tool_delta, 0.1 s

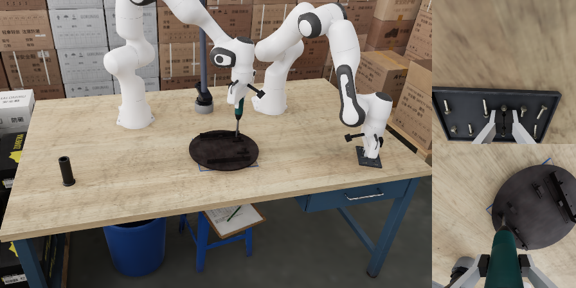R 134 762 1471, 0 100 -1, -46 -1 -89, 36. L 712 945 1385, 0 100 0, 15 0 99, 2. Camera 961, 2 56 83, 100 -4 0

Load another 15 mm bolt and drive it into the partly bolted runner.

R500500501500500500490 L500500498500500500499
